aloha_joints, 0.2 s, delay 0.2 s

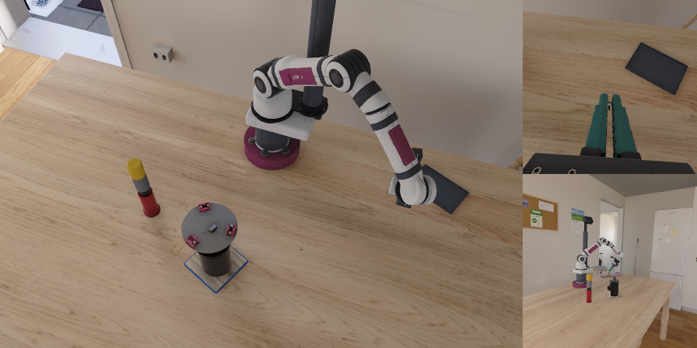R joints -59 45 84 1 89 17, 108 384 123, -56 -6 -82, -5 100 -4, 6. Camera 844 283 1118, -54 -20 -82, -34 94 -1
[-1.022, 0.792, 1.475, 0.024, 1.552, 0.296, 0.08]

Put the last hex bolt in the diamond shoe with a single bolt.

[-0.721, 0.693, 1.625, 0.047, 1.669, 0.159, 0.00]
